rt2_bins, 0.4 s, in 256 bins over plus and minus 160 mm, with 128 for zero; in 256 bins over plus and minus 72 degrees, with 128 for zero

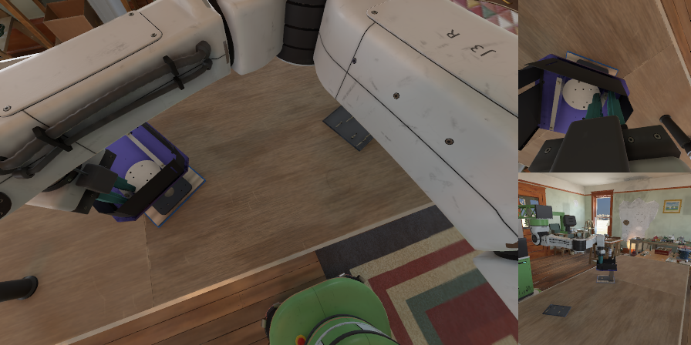R 670 385 160, 0 0 -100, -87 49 0, 14. Base. Head -20 68. Camera 495 176 500, 35 -13 -93, -34 -94 0

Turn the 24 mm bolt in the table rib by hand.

0 127 128 128 128 128 133 240 128 128 128 128 128
